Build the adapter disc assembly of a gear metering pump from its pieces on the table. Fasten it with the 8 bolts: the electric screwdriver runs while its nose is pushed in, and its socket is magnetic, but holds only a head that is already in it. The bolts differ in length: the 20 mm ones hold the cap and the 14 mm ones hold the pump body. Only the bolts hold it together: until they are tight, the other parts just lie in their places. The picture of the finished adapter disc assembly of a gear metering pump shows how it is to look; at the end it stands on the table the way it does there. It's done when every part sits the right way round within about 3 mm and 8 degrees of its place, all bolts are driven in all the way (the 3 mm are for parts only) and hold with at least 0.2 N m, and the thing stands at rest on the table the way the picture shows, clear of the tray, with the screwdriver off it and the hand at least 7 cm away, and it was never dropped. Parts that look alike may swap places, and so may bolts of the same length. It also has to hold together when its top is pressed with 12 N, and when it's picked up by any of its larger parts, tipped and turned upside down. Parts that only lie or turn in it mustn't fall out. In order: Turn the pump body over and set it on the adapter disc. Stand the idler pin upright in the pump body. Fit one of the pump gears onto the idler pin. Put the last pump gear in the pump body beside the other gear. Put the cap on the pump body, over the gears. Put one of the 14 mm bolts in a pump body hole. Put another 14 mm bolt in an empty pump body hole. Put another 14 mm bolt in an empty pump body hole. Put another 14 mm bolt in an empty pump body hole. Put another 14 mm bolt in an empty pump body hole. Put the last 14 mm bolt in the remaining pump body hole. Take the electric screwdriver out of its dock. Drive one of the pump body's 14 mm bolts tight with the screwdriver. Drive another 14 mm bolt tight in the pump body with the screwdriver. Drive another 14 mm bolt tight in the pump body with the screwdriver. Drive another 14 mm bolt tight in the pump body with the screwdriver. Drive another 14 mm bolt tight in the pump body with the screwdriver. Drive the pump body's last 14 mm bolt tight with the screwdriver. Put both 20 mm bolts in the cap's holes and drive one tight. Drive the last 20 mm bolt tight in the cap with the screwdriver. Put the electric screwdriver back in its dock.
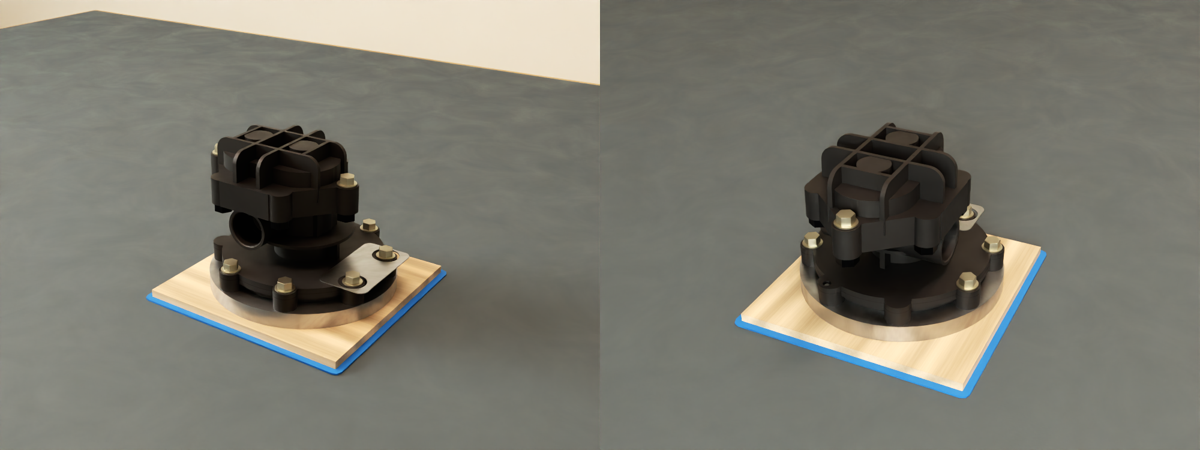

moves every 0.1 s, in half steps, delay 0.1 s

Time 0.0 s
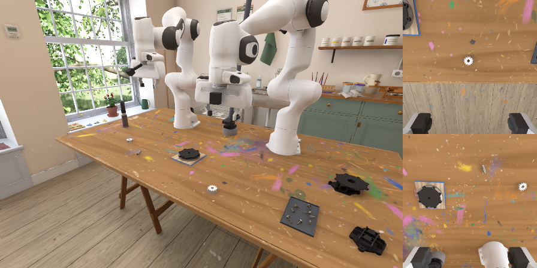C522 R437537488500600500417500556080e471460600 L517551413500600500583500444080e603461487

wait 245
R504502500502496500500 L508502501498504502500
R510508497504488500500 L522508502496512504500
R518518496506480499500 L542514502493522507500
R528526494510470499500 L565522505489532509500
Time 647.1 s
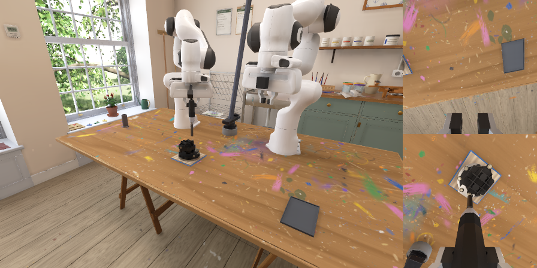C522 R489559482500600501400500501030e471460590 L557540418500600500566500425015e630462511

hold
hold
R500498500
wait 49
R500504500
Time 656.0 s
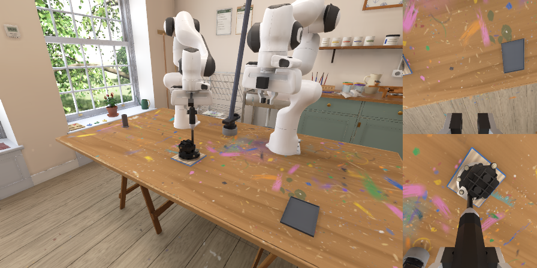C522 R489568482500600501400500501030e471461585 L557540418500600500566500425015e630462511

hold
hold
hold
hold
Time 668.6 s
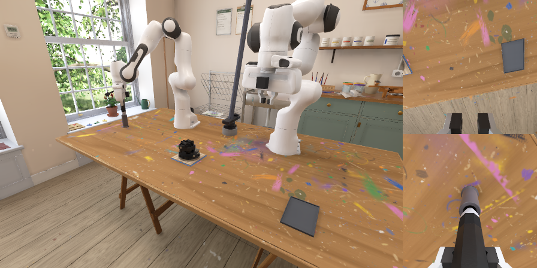C522 R359583593501600500483500599030e452461602 L557540418500600500566500425015e630462511

R500504498
R498504498
R498506500
R500506500
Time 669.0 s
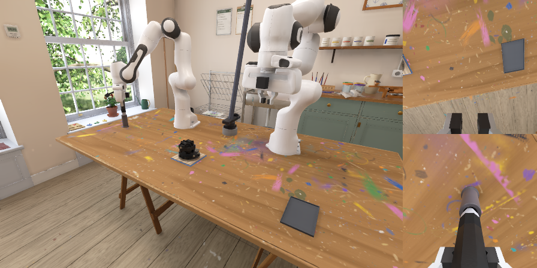C522 R359584593501600500483500599030e451461601 L557540418500600500566500425015e630462511

hold
R500502500
R500502500
R500502500
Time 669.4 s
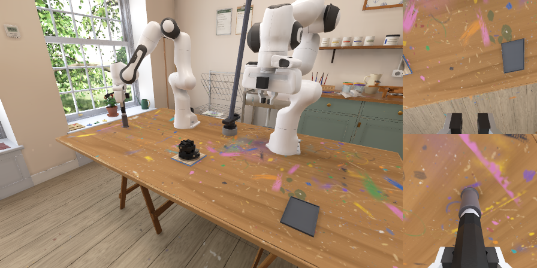C522 R359585593501600501483499599030e450461601 L557540418500600500566500425015e630462511

hold
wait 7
R500504500498500500520
hold
hold
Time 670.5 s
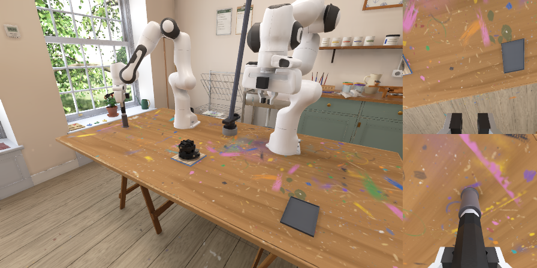C522 R359585593501600500483500599031e450461601 L557540418500600500566500425015e630462511

hold
hold
hold
R500494500
R500482500
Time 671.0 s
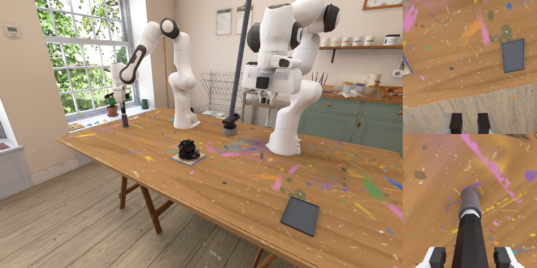C522 R359586593501600500483500599050e449461600 L557540418500600500566500425015e630462511

R500464500
R500444498
R500428498
R502422500
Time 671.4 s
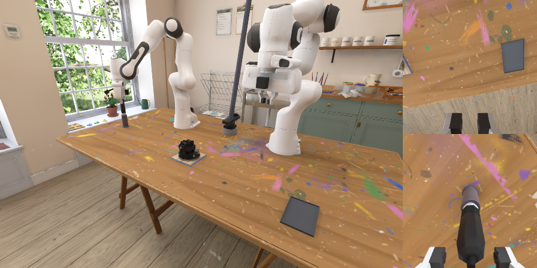C522 R359577593500600500483500599050e455461604 L557540418500600500567500425015e630462511

R500428502e545502536
R500446500
R500466500
R500484500
